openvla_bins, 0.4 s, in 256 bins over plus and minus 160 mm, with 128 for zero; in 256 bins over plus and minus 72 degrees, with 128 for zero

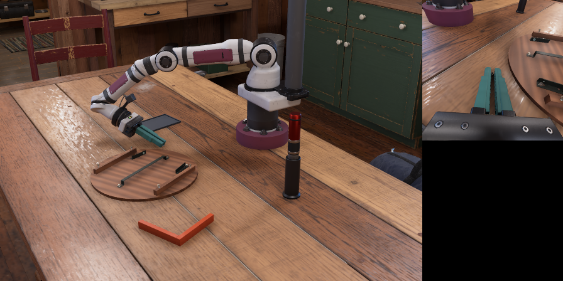R -163 6 1770, 84 52 -18, -41 38 -82, 6. Camera 1509, -2 -91 -41

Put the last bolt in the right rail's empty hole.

130 106 116 133 123 127 0
